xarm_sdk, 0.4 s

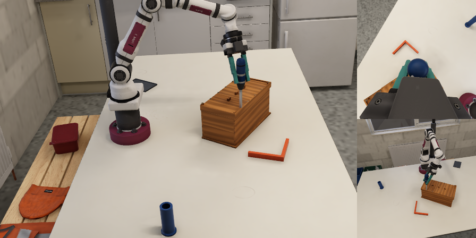R 460 -89 273, 16 -46 -87, -94 -34 1, 34. Camera 363 -1603 975, -8 87 -49, 100 5 -8
arm.set_servo_cartesian([459.8, -88.5, 272.6, 179.6, -29.4, -69.9])
arm.set_gripper_position(358)

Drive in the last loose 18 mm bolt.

arm.set_servo_cartesian([460.2, -88.9, 269.1, 179.8, -29.4, -70.0])
arm.set_gripper_position(0)
